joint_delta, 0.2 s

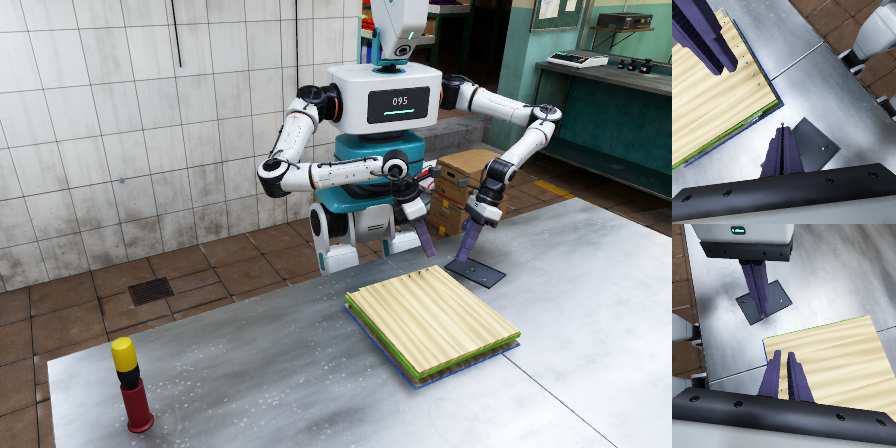R joints 62 38 -64 105 74 -79 -13, 481 -72 886, 15 38 -91, 96 -29 4, 12. L joints 81 37 -99 101 -93 56 -46, 456 57 821, 5 -37 -93, -94 28 -17, 2. Torso joints 349. Base. Camera 1407 -735 1555, -81 35 -47, 39 92 2

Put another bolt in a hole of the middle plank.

R536450495414570455352500 L424524560462598407416501 B500500500
